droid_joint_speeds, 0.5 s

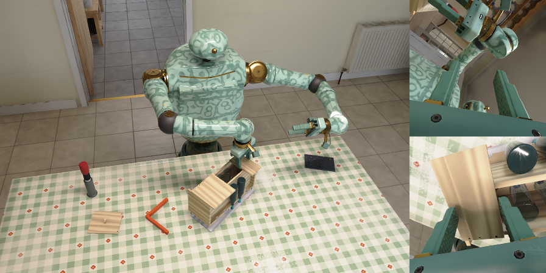R joints 101 -1 -93 79 -111 98 15, 451 98 197, -9 13 -99, 56 -81 -16, 54. L joints 46 78 -40 93 -38 95 -1, 436 310 331, 0 -100 0, 50 0 86, 44. Torso joints 286. Base. Camera 1485 -289 1318, -73 15 -67, 19 98 1

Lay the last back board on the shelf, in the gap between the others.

[0.08, 0.48, 0.04, 0.42, -0.01, 0.11, 0.48, 0.51, 0.00, 0.00, 0.00, 0.00, 0.00, 0.00, 0.00, 0.60, 0.000, 0.000, 0.000, 0.000]
